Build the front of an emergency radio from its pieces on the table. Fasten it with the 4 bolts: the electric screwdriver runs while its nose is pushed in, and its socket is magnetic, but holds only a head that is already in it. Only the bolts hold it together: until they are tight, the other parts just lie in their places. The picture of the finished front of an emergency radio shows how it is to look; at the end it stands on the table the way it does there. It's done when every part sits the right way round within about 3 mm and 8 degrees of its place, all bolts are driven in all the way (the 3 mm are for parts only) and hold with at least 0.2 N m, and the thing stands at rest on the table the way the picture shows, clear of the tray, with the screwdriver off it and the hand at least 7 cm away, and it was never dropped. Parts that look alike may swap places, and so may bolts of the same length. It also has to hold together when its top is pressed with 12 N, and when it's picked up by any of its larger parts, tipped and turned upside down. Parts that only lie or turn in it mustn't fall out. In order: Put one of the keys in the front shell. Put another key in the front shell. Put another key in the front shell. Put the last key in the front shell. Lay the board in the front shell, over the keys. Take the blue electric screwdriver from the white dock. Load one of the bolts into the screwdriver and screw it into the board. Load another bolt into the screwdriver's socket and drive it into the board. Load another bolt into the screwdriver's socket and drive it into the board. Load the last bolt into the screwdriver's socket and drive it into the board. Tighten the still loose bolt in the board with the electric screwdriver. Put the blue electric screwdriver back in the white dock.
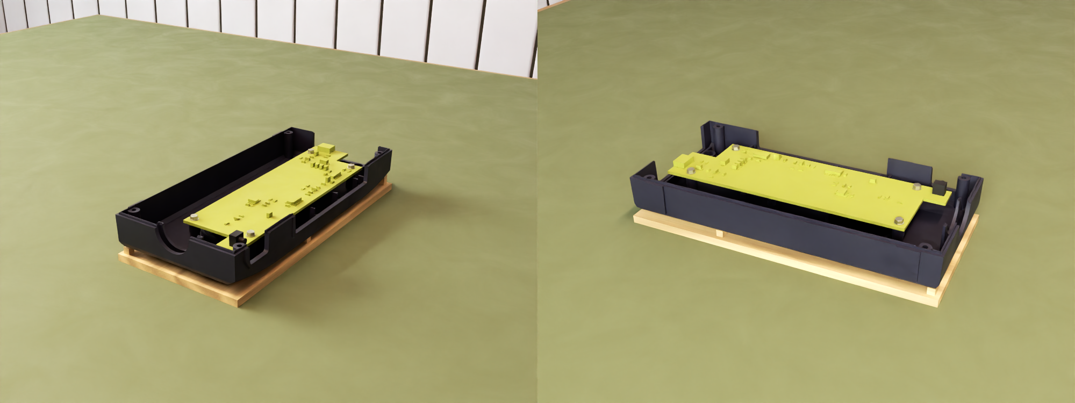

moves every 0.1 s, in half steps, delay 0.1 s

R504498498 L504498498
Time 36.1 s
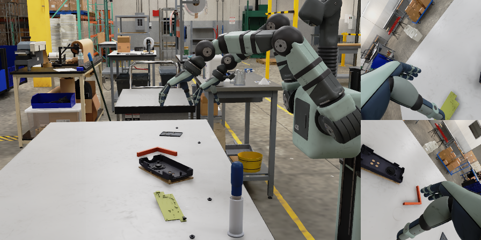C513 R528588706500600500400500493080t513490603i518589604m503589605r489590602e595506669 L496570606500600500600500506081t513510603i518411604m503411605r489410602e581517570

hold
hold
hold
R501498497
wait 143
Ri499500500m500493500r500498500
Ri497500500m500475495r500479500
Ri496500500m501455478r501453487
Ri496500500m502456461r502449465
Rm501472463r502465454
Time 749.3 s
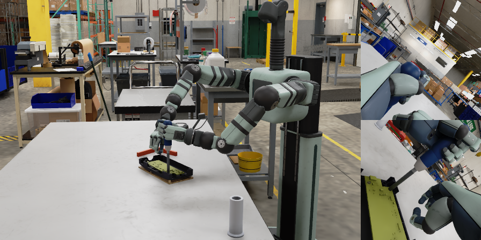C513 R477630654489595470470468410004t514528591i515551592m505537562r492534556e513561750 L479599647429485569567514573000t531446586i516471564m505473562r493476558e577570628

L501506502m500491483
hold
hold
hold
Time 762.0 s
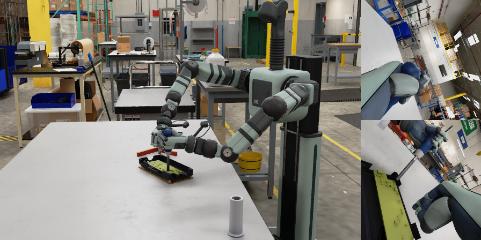C513 R478630668490595472469470410000t517537568i514540605m505537562r492534556e510554764 L479596623429452552567477570000t530446586i517471564m505473562r493476558e584577623

R509494605505498497500 L500480509496500500500
R509494605506500499500e501482584 L499480512495500498500
R510496602506500499500 L502478517491500500500
R510500602505500497500 L503478521488500499500
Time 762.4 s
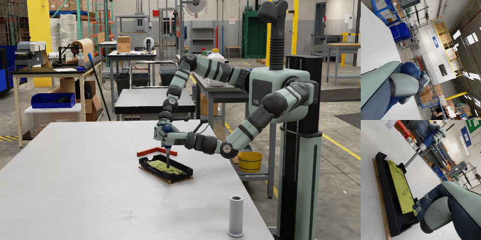C513 R480629687491596475470474409000t517537568i514540605m505537562r492534556e510550778 L479593625429454554567479571000t530446586i517471564m505473562r493476558e584575623

R510500602505500497500 L503478521487500500500
R508502603505500497500 L502478521487500500500
R509504600507500496500 L502480526484500499500
R508504603508500498500 L501482529484500499500
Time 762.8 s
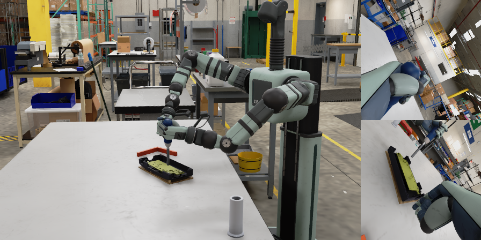C513 R482629709493597479469477408000t517537568i514540605m505537562r492534556e513547797 L479589629429459557567486573000t530446586i517471564m505473562r493476558e584570623

R508504603506500499500e531508581 L501480529484502499500
R506506604505500497500 L503480530482502500500
R505506602505500497500 L503480530482500500500
R506506599506500499500 L502482528481500498500
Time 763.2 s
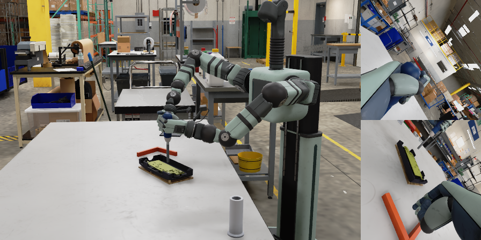C513 R483631731494598483469482407000t517537568i514540605m505537562r492534556e521548815 L479585635430466563568495573000t530446586i517471564m505473562r493476558e584565624

R507506601508500498500 L502480528481500498500r498486486
R509504600507500496500 L502480528484500499500i500493478
R508502598505500497500e555538562 L502484523487500500500
R510504593505500497500e548514543 L503488519487500500500
